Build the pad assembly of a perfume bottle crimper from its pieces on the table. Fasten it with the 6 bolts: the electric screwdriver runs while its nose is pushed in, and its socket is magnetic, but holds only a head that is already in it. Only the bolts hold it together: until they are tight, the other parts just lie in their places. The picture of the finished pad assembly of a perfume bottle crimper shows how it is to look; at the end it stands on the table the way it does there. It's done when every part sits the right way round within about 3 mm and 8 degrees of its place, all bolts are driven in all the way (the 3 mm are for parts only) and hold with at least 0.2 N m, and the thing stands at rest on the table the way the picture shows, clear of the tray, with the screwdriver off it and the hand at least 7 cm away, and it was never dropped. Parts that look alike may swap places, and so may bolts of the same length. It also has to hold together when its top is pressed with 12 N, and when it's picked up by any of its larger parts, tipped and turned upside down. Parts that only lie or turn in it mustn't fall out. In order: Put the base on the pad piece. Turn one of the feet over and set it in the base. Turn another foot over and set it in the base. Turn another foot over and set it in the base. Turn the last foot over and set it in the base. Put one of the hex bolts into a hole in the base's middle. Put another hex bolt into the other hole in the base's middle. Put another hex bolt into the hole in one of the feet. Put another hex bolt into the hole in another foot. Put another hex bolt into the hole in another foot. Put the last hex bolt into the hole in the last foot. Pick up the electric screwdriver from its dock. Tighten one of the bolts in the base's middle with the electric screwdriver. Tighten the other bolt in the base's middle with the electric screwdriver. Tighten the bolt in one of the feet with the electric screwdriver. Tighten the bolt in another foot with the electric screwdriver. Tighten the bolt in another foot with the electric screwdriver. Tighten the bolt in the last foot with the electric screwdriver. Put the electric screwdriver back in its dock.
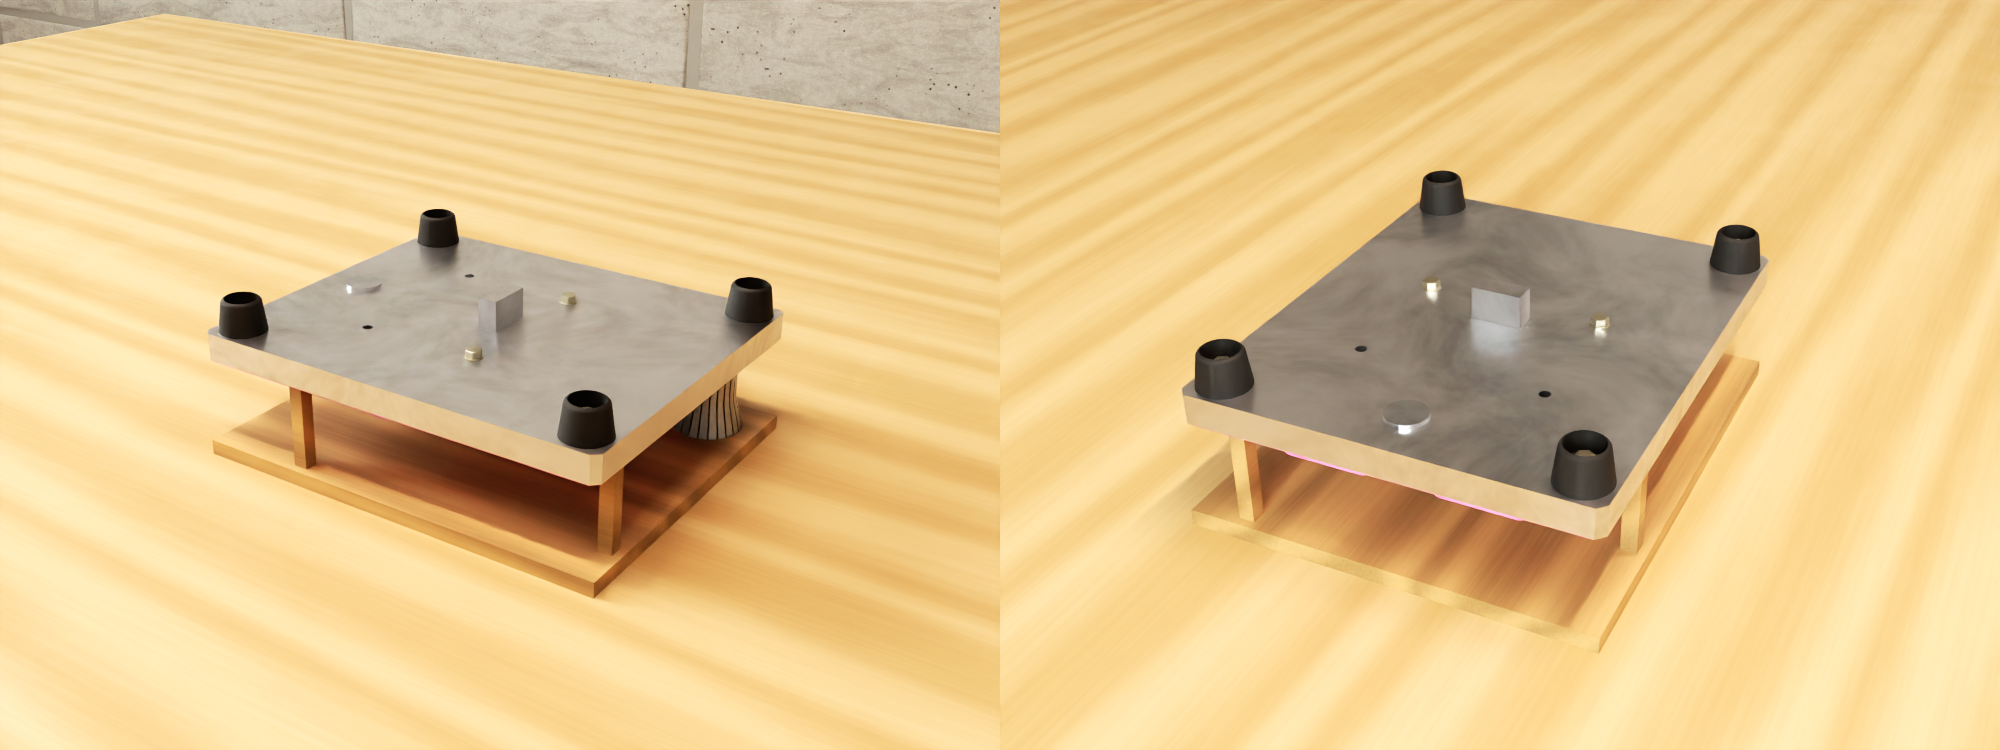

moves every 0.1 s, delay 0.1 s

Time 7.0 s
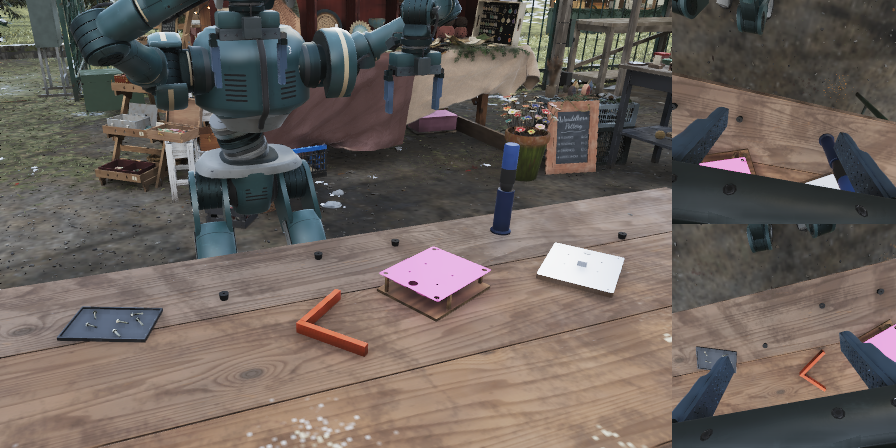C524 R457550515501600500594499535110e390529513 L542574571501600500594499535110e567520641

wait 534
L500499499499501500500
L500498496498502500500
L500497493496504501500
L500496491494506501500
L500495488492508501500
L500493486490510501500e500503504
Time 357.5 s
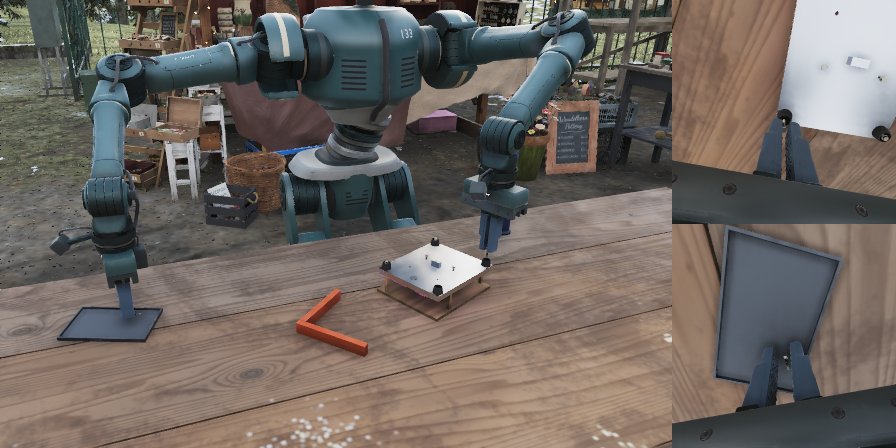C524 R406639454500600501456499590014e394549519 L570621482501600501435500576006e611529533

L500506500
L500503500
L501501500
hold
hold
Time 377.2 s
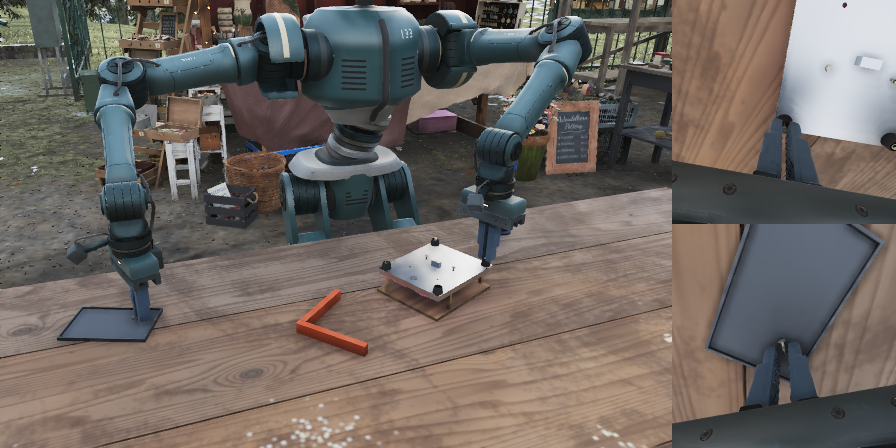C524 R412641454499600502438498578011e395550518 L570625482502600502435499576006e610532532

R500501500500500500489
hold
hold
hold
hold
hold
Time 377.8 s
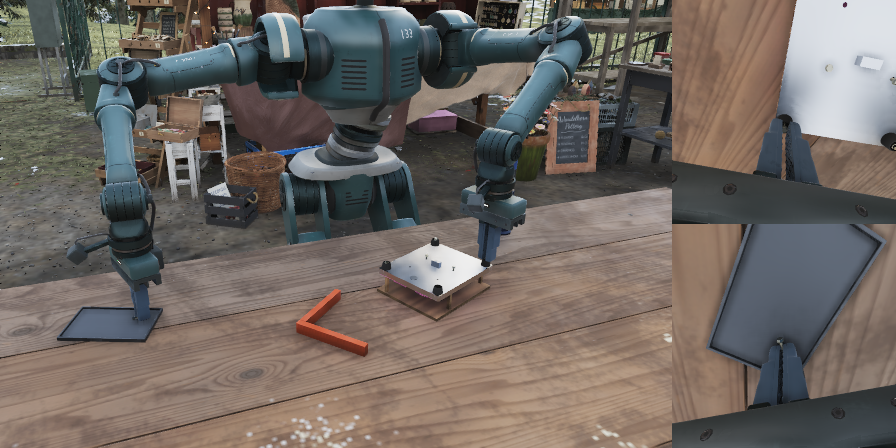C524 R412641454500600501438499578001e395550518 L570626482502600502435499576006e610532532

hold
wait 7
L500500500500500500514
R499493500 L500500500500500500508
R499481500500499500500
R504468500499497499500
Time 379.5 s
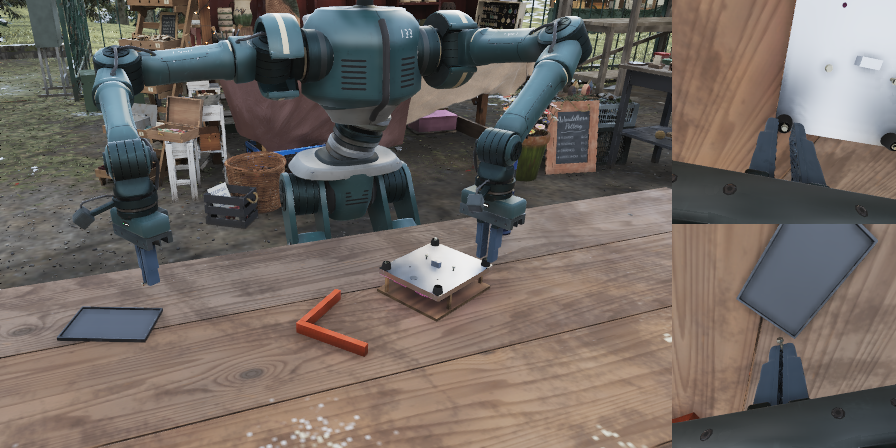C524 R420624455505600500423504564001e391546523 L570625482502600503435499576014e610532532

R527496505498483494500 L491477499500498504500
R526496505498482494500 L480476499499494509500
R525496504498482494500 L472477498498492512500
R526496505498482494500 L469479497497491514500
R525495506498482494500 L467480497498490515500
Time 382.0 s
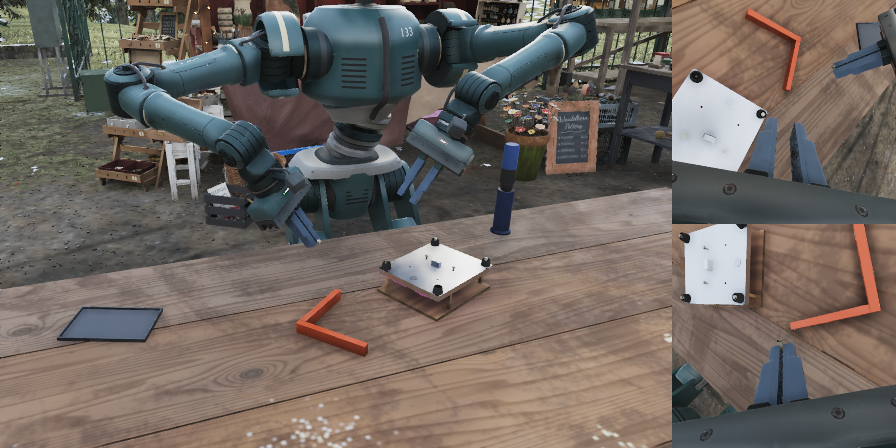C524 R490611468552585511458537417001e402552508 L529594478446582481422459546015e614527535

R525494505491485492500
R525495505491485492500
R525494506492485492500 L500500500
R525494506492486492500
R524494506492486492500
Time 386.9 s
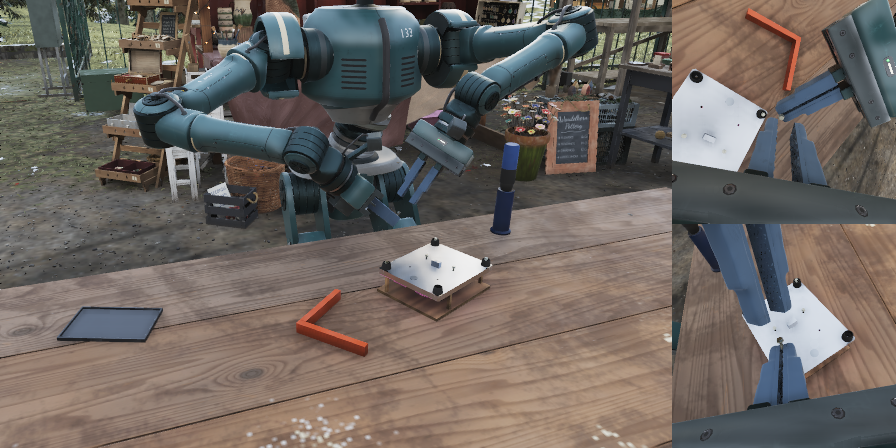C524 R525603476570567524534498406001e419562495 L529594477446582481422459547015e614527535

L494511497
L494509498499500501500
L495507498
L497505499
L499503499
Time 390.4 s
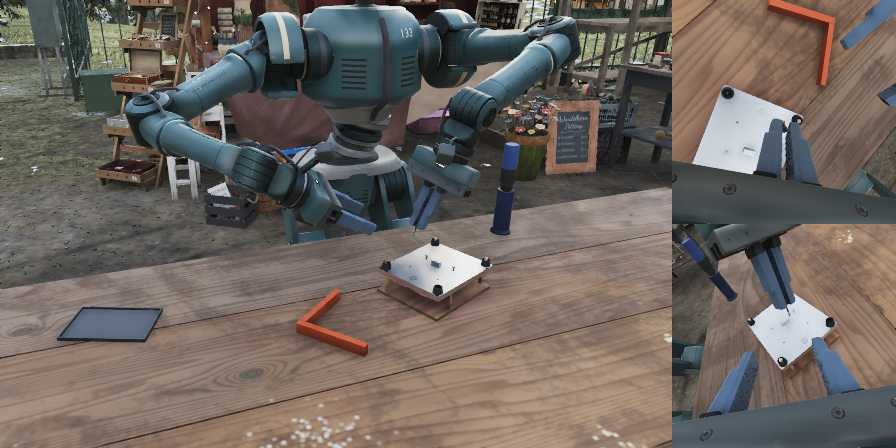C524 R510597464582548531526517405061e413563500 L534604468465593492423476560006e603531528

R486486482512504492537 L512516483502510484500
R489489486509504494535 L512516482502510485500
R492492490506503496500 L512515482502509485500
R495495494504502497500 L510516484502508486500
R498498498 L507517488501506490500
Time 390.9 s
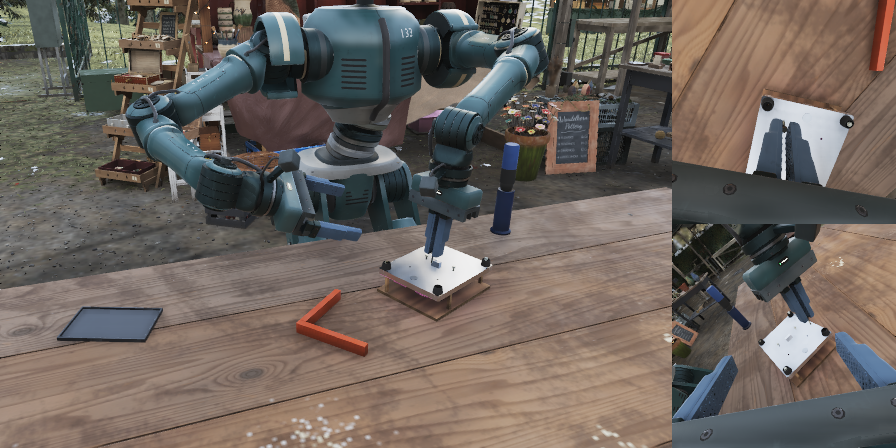C524 R504590456589533532522531407106e413565500 L540613459492600500431494572006e586536521

L505518493500504493500
L503516497
R501500500 L501512499500501499500
L500506500
hold
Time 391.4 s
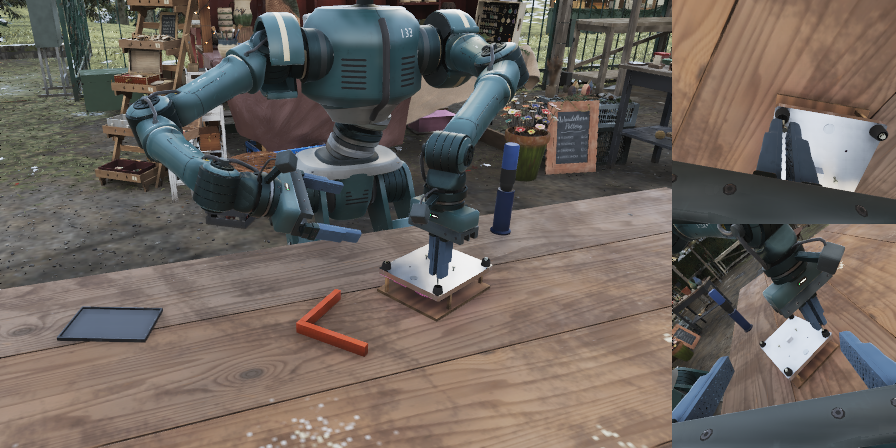C524 R504590456589532532522531408110e413565500 L542621456500600501435499576006e577543519

hold
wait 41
L500501500
L501503500500500502500
L501505500500500503500
L501505500
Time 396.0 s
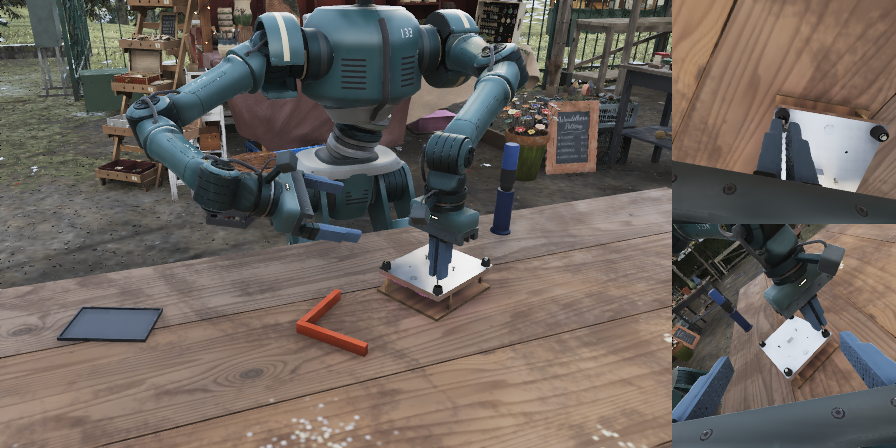C524 R504590456589532532522531408110e413565500 L542621456499600501435499576006e577543519

L500505499500500501500
L501504499500500501500
hold
L500501500
hold
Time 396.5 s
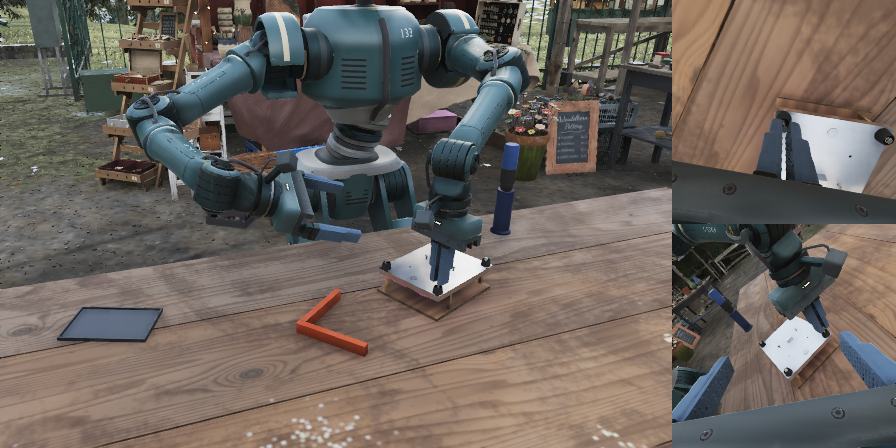C524 R504590456589532532522531408110e413565500 L542623456497600501435497576006e578545520

hold
L501500500
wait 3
L499500500
hold
L500501500
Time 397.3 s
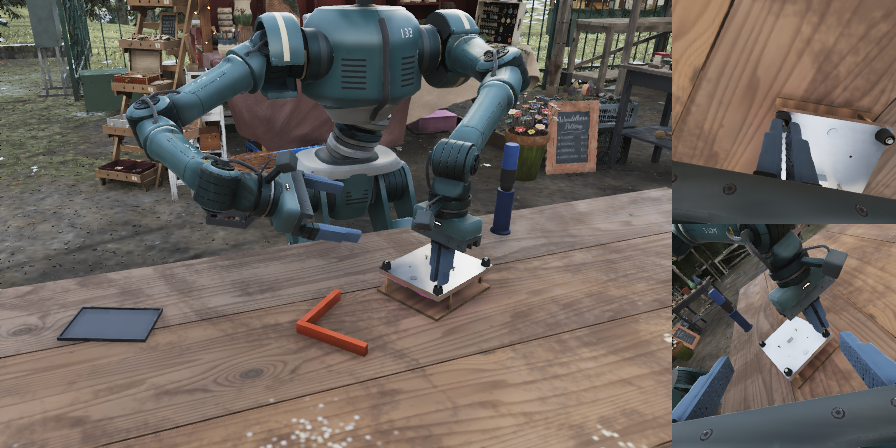C524 R504590456589532532522531408110e413565500 L542624456497600501435497576006e578545520

hold
L501501500
hold
hold
hold
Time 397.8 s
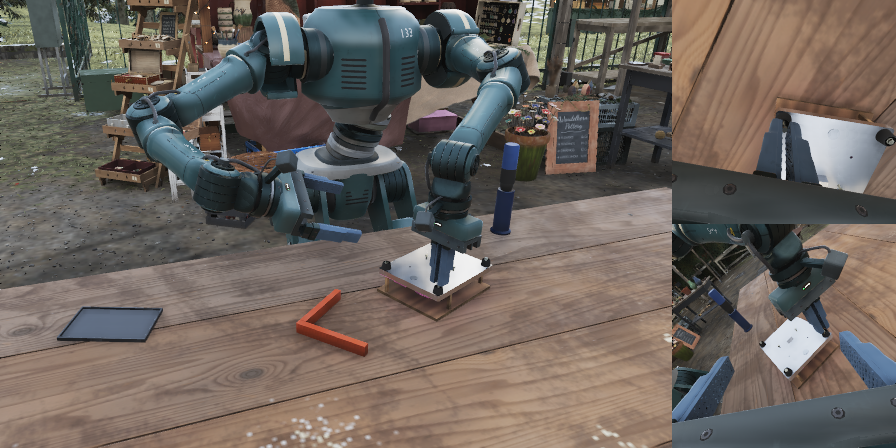C524 R504590456589532532522531408110e413565500 L542624456497600501435497576006e578545520

hold
hold
hold
hold
hold
hold
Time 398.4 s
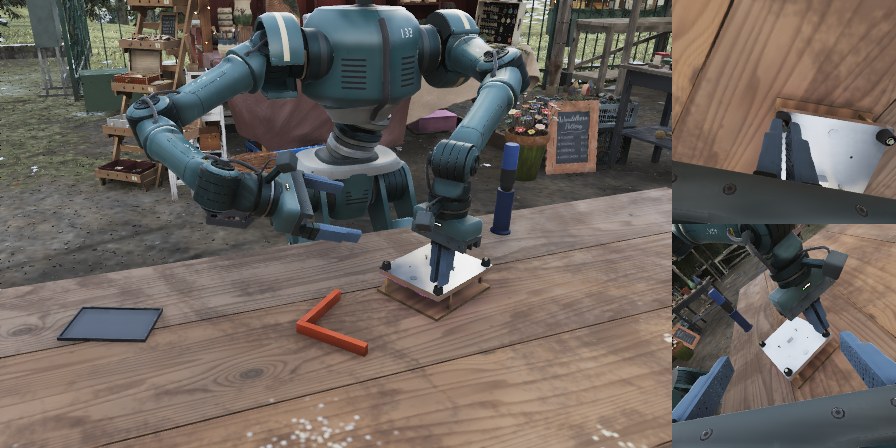C524 R504590456589532532522531408110e413565500 L542624456497600501435497576006e578545520

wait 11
L499501500
L499502501
L500503502
L500504501
L500503500
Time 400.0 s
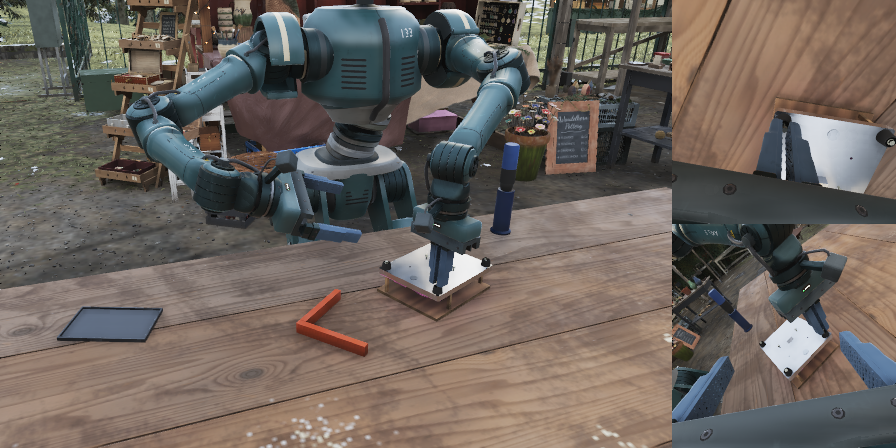C524 R504590456589532532522531408110e413565500 L542625457497600501435497576006e578546520

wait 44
L500500499
hold
hold
hold
hold
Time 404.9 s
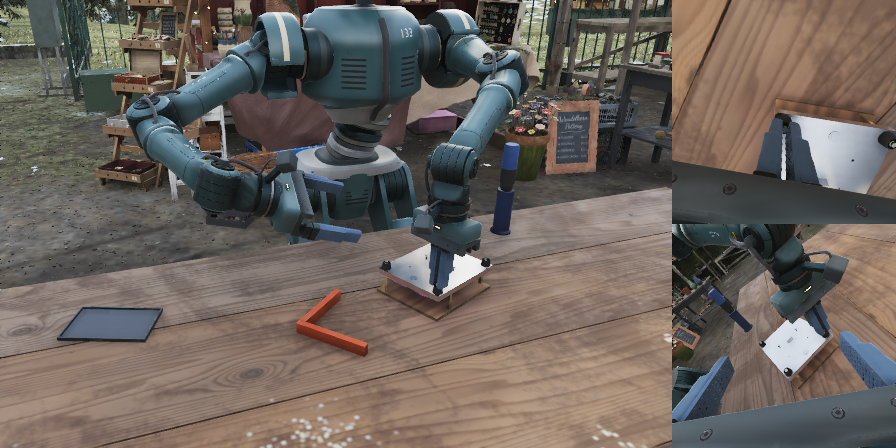C524 R504590456589532532522531408110e413565500 L542625456497600501435497576006e578546520

hold
hold
L500500499
hold
hold
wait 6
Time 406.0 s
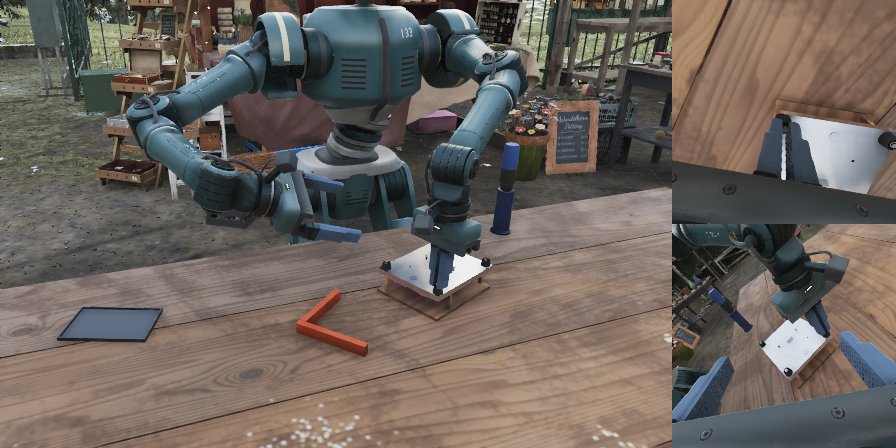C524 R504590456589532532522531408110e413565500 L542625456497600501435497576006e577547520

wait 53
L500500501
hold
L500500501
hold
hold
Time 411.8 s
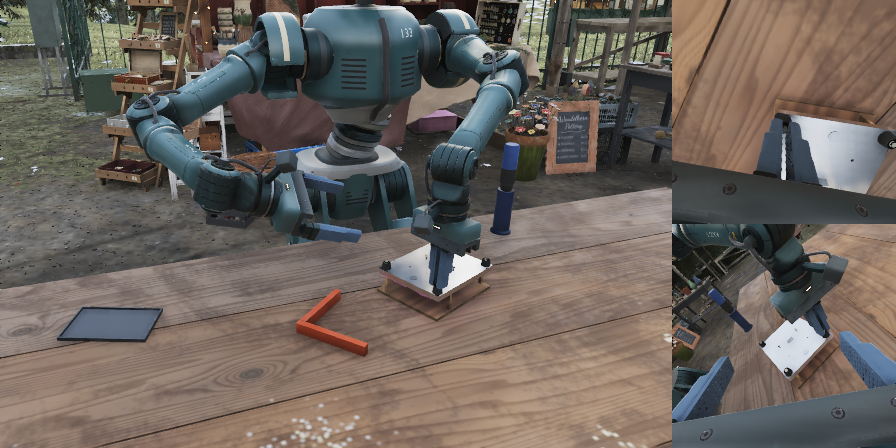C524 R504590456589532532522531408110e413565500 L542625456497600501435497576006e578546520

hold
hold
hold
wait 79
L500500500500500500514
L500500500500500500508
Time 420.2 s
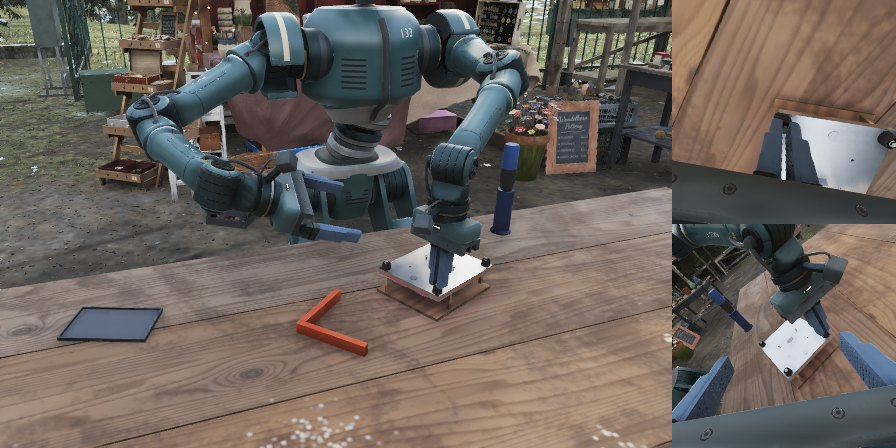C524 R504590456589532532522531408110e413565500 L542625456497600501435497576006e578546520

hold
hold
hold
L500491500
L501481501500499500504
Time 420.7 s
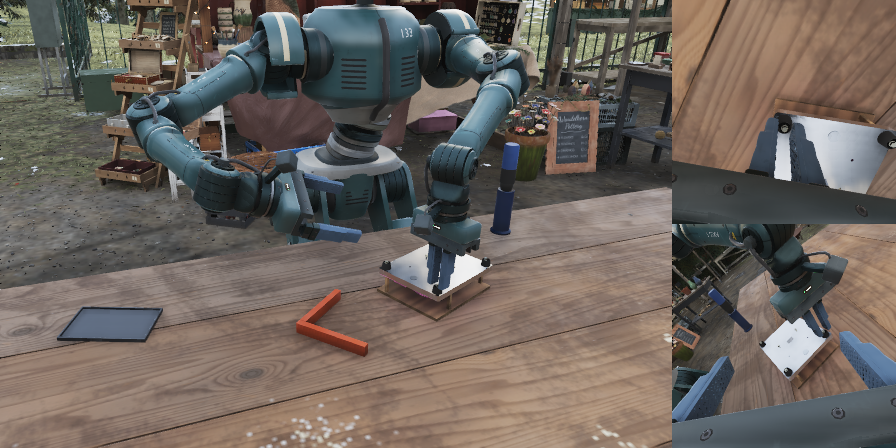C524 R504590456589532532522531408110e413565500 L542625456497600501435497576014e578546520

L509476508500493500500
L517477518500487500503
L522480525500483500500e536468511
Re500497498 L523484526501482500504
L523485527501481500500
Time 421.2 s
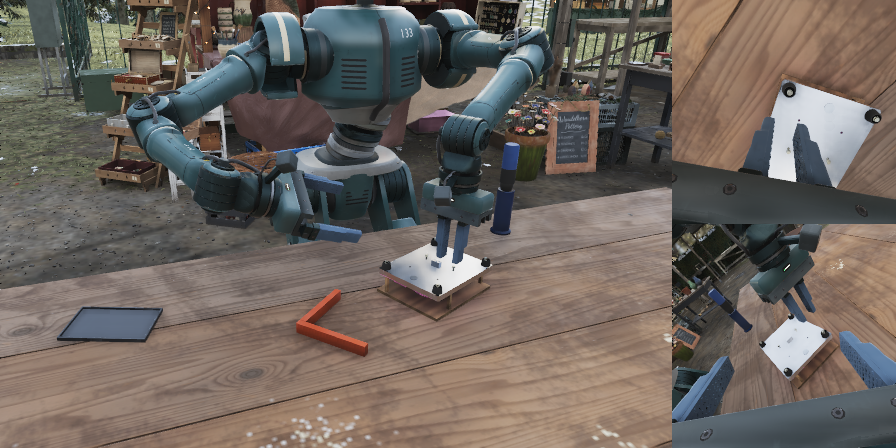C524 R504590456589532532522531408110e413565500 L548614463497600500423498564021e590534522

L524485528501481500504
L524484528501481500500
L523484527501481499503
L523485527501481499500
L523486527501481500504
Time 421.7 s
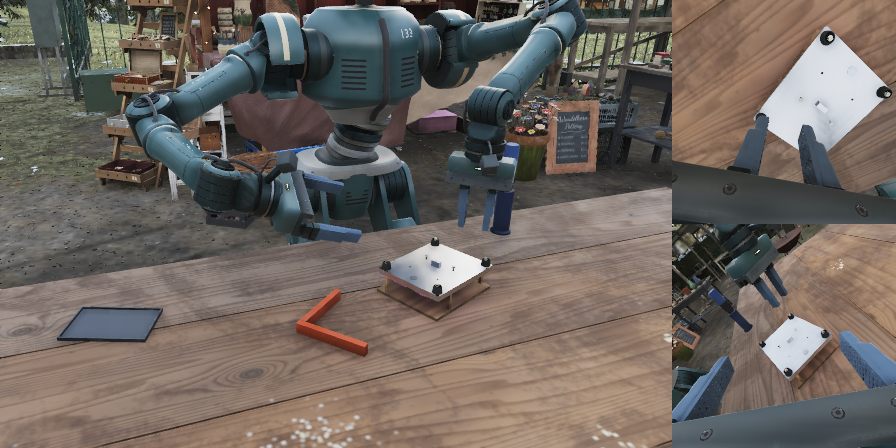C524 R504590456589532532522531408110e413564500 L561606478497600499406497533032e606520532

L524486527501481500500
L524486527501481500504
L524486526501481500500
L524486526501481500503e523493529
L524486527501481499500
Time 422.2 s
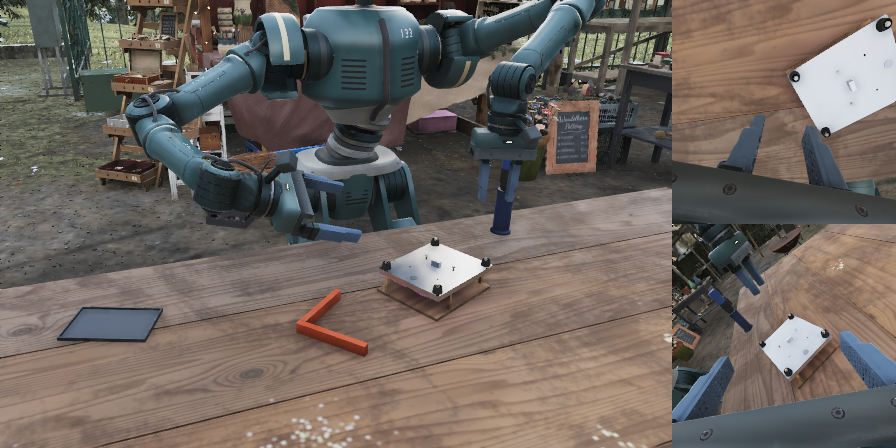C524 R504590456589532532522531408110e413564500 L574598492497600499400497498040e619511546

L523486527501482499504e522497531
L524485528501482500500e523501534
L525485528501481500504e525507537
R500500500 L525485528501481499500
L524486527501481499504e518507537
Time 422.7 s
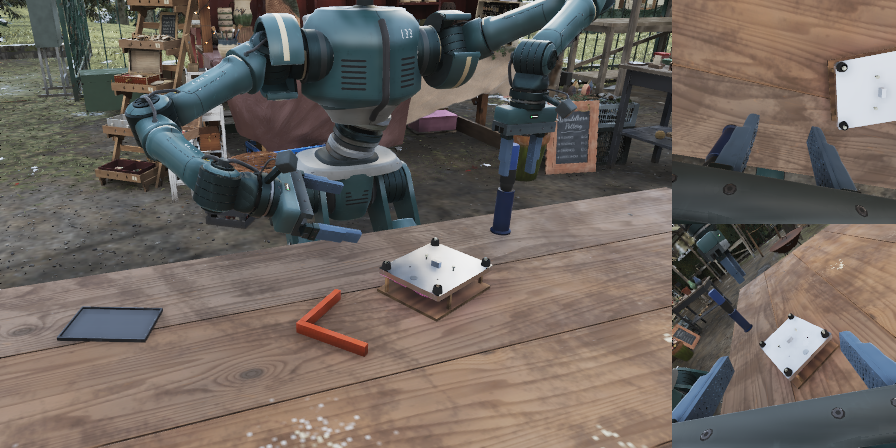C524 R504590456589532532522531408110e413564500 L588590507498600499407497462051e632511565

L524486527501481500500
L523486526501482500500e514511537
L520487523501484499500
L517488519501486499503
L512491514501490500500
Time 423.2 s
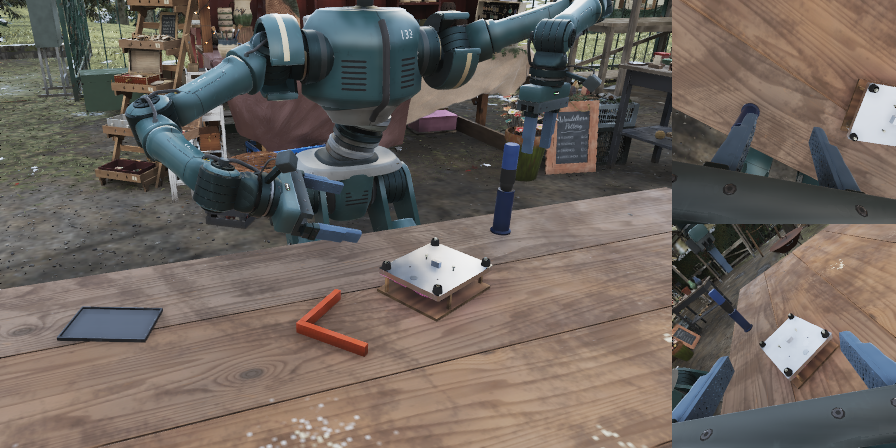C524 R504590456589532532522531408110e413565500 L601582521499600499425498433055e640516585

L508495510501493500500e505509512
L505498505
hold
L500500500
hold
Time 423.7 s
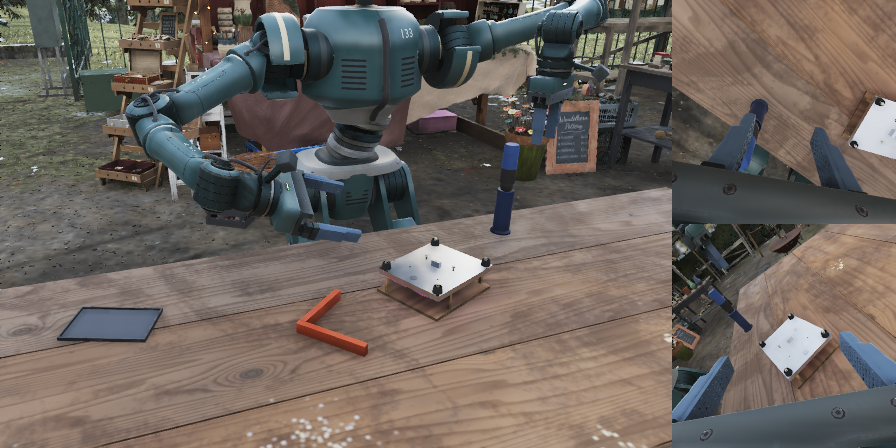C524 R504590456589532532522531408110e413564500 L605580526499600499434499425058e642519591

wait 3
R502500500 B500499500
R504500501 B500497500
R505500501 B499495500
R506500502 B499493500
R509500502 B499491500
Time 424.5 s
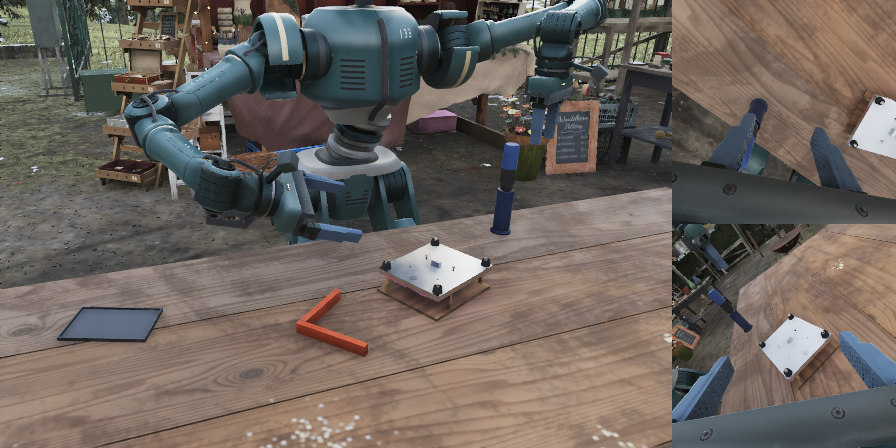C524 R504590456589532532522531408110e413564499 L604580526499600499433499425058e641519591

R511500502 B499489500
R512500502 B498487500
R512500503 B498486500
R514500504 B498486500
R516500504 B498485500
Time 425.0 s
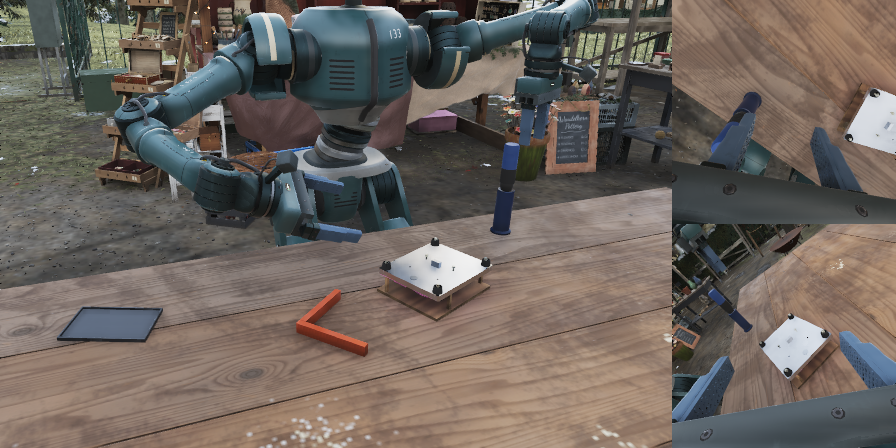C524 R504590456589532532522531408110e408566496 L597580524499600499433499425058e634519589

R516500503 B498485500
R514500503 B498485500
R515500504 B498485500
R515500504 B498485500
R514500503 B498485500
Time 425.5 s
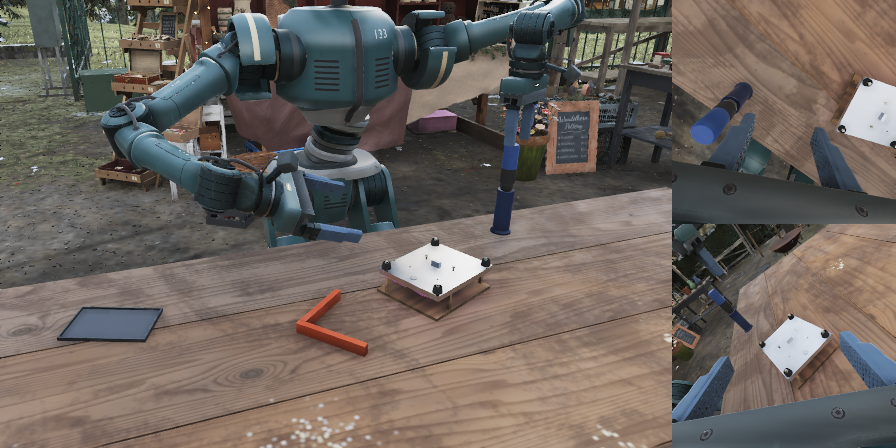C524 R504590456589532532522531408110e404567493 L590580523499600499433499425058e627519588

R513500503 B498486500
R511500503 B498488500
R510500502 B499490500
R509500502 B499492500
R507500501 B499493500
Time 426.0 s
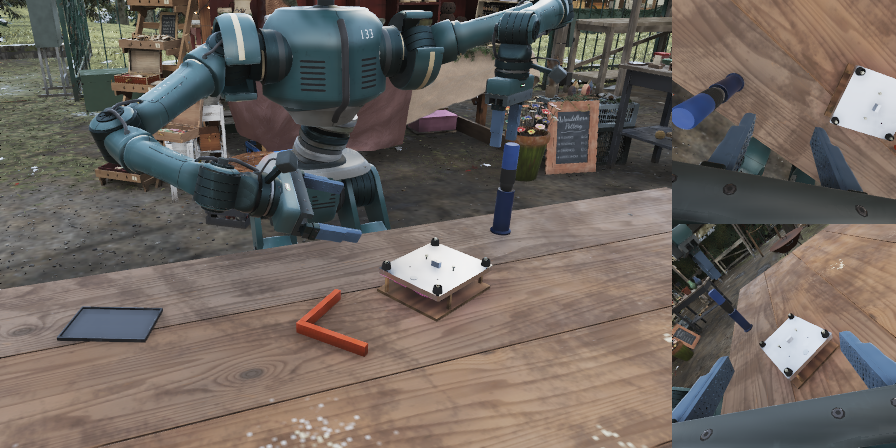C524 R504590456589532532522531408110e401568490 L583580521499600499433499425058e620519586

R505500501 B499495500
hold
L501500500
hold
hold
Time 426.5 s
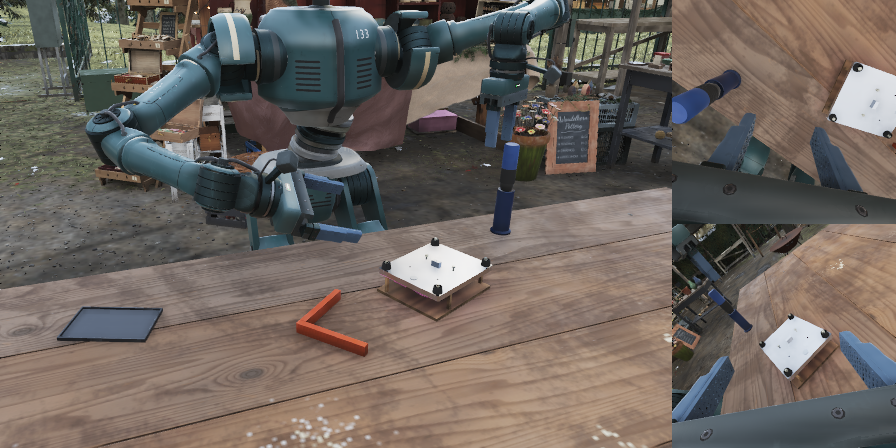C524 R504590456589532532522531408110e400568489 L581580521499600499433499425058e618519586

hold
hold
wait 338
L502500503
L507500511
L512501521
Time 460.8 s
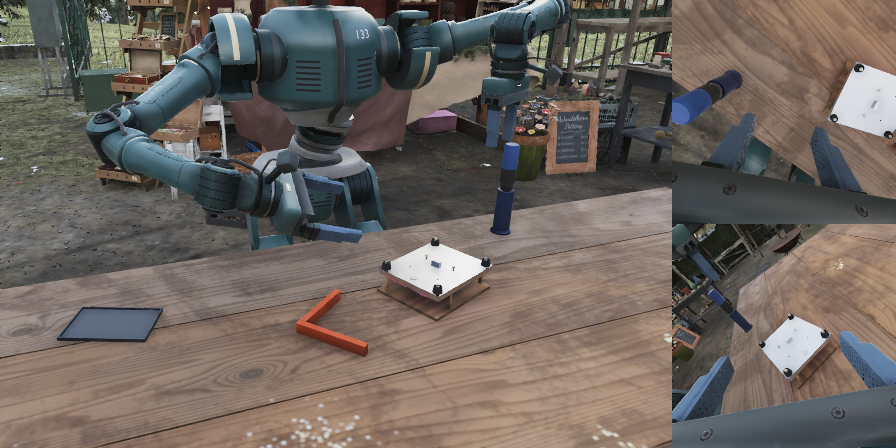C524 R504590455589532532522531408110e400568489 L581580522499600500433499425058e618519586

L517501531
L520500538
L522500542
L521502541
L519509535
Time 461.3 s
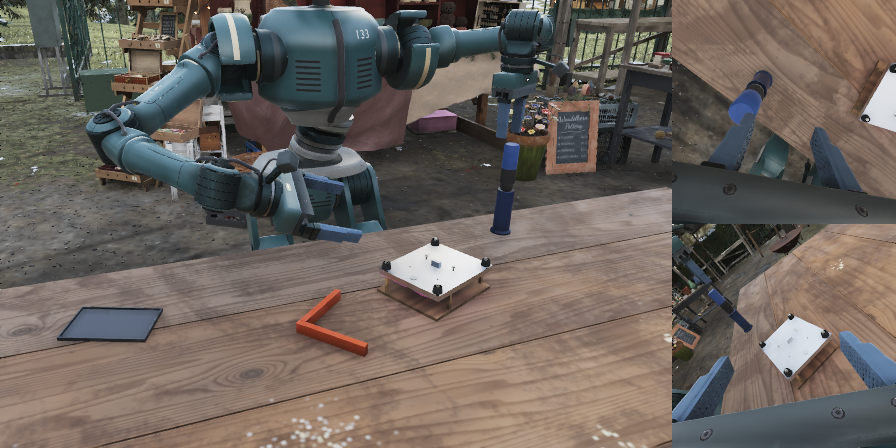C524 R504590456589532532522531408110e400568489 L592580540499600499434498425058e620534607

L514517525
L507524512
L502525503
L501520500
L500512500
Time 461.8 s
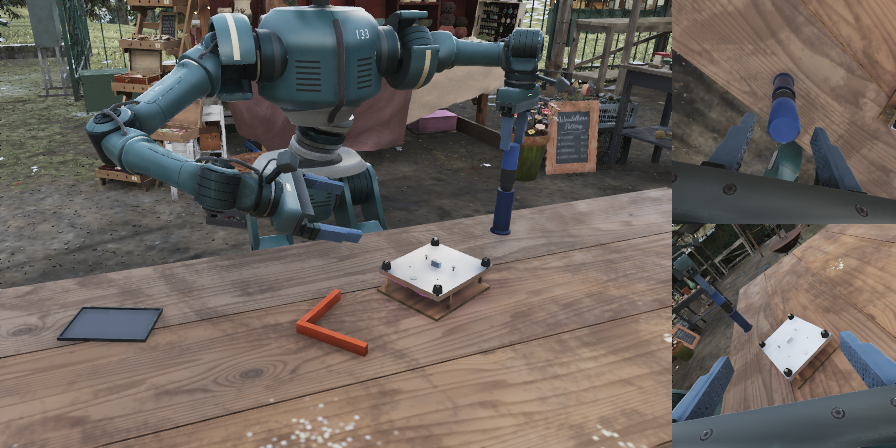C524 R504590456589532532522531408110e400568489 L597590549499600499433499425058e616549620

L500506501
hold
hold
hold
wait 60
L500504499
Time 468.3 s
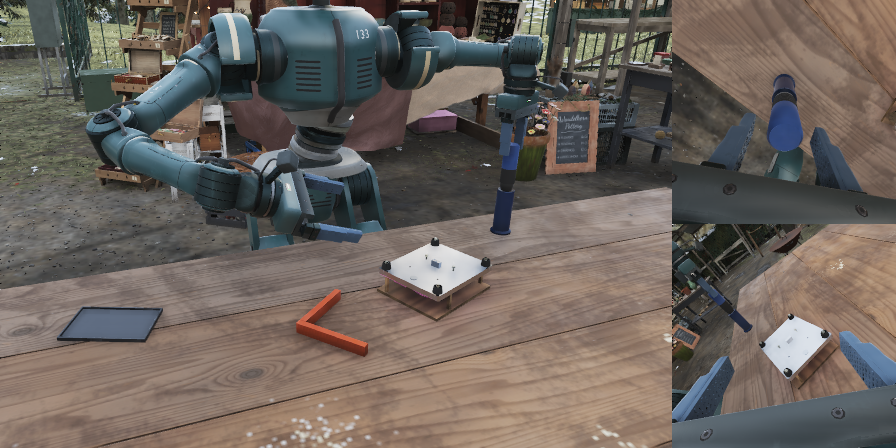C524 R504590456589532532522531408110e400568489 L597593549499600500433499425058e616549621

L500512499e500495500
L500518499
L500521500500500499500
L501519500
L500515499
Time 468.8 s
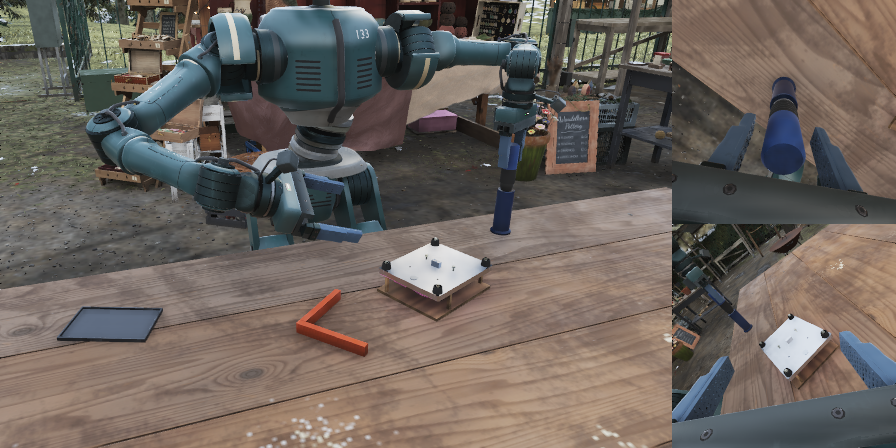C524 R504590456589532532522531408110e400568489 L597601549500600500434500425058e616548621

L500509499
hold
hold
L500500500500500500460
L500500500500500500460
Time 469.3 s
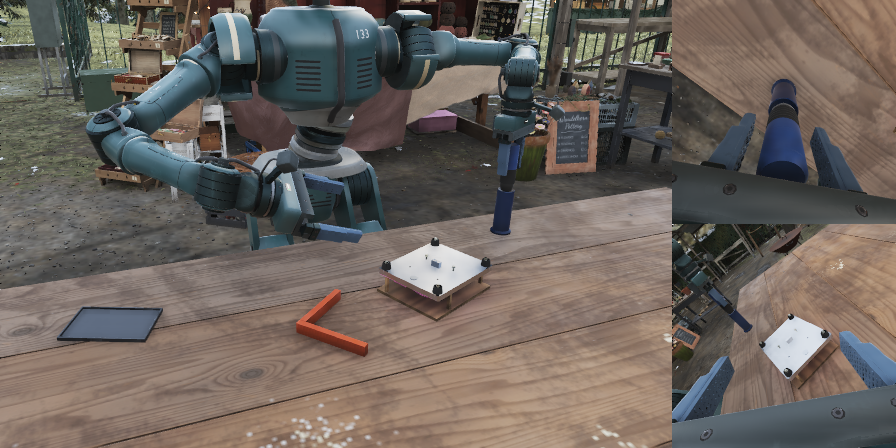C524 R504590456589532532522531408110e400568489 L597604549500600500434500425058e616548621

L500500500500500500460
L500500500500500500460
L500500500500500500464
hold
L500499500
L500490500
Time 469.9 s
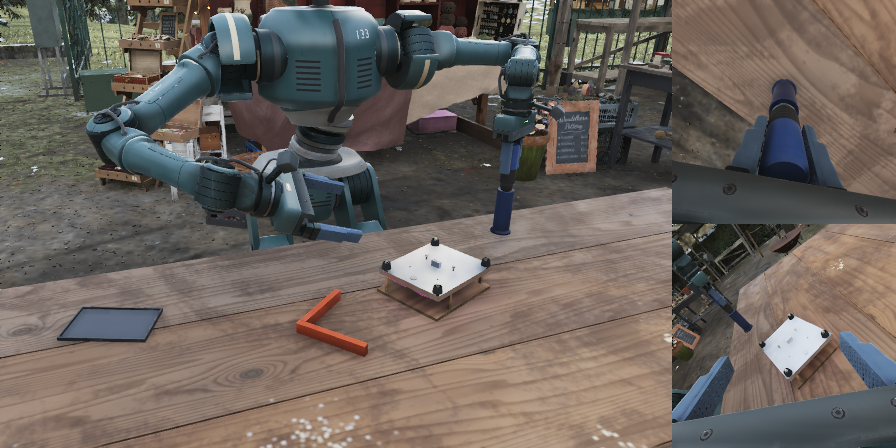C524 R504590456589532532522531408110e400568489 L597604549500600500434500425034e616548621

L500478500
L500466499
L500459499
L500452498
L497451496
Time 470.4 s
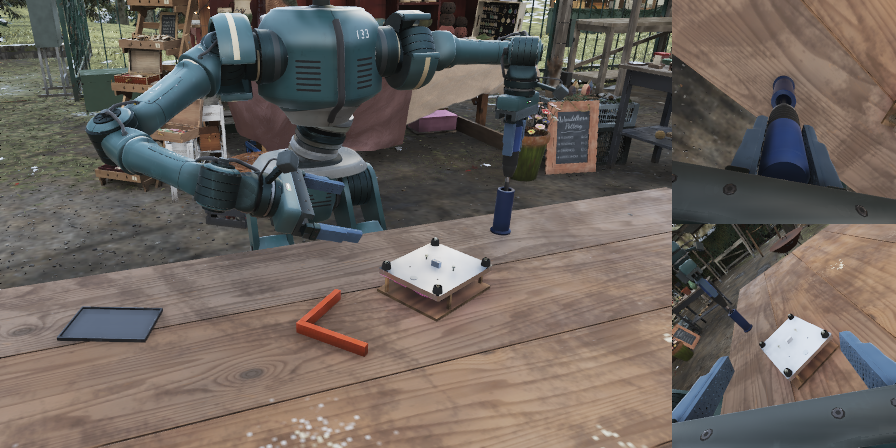C524 R504590456589532532522531408110e400568489 L597591548500600499433500425034e616547620

L487465483
L476484470
L468497463
L465501462500500501500e504466450
L465502461
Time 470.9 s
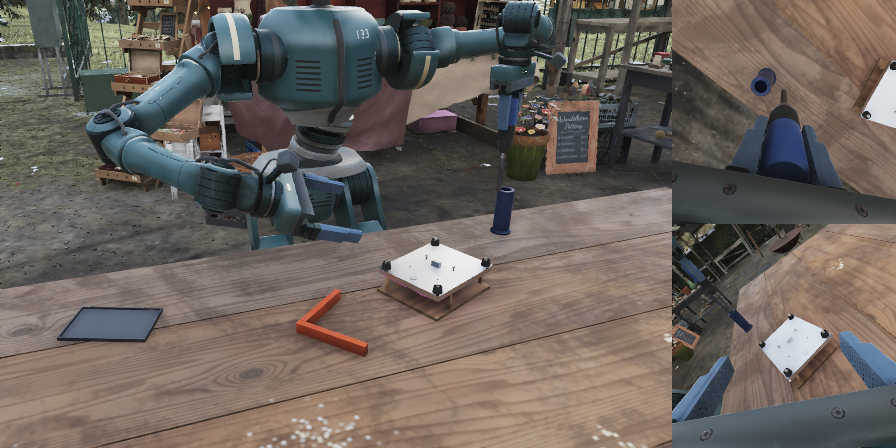C524 R504590456589532532522531408110e400568489 L588576537500600500433500425034e621534603

L465502459
L465502459e489474444
L465501459
L465502459
L464503459
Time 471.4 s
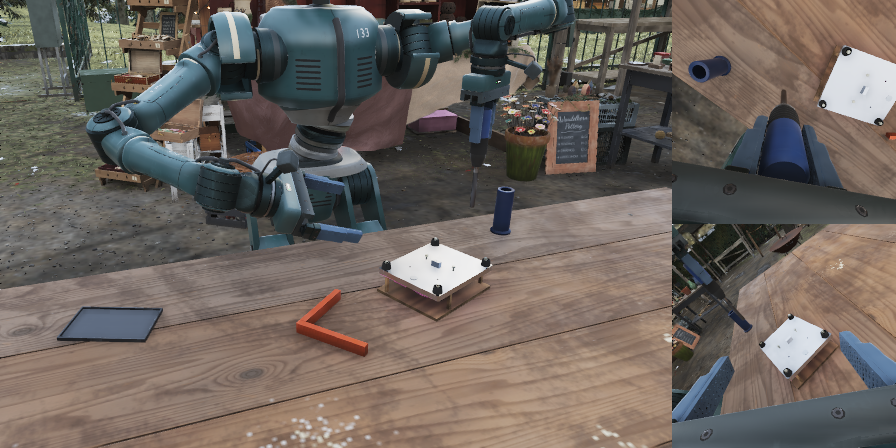C524 R504590456589532532522531408110e400568489 L568577516499600500433500425034e616519573

L465503459e473490451
L466502460
L467502463
L469504467
L478512476
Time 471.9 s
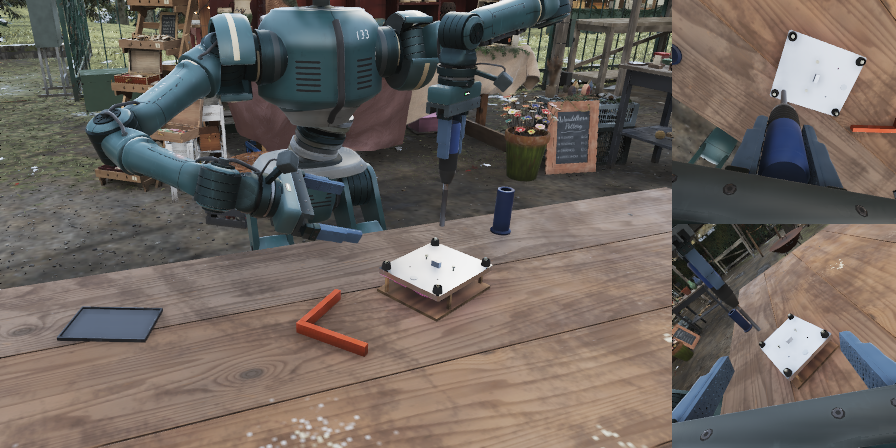C524 R504590456589532532522531408110e400568489 L549579495499600501433500425034e602514547

L489518485
L497518493
L500514497
L500508499
L500502500
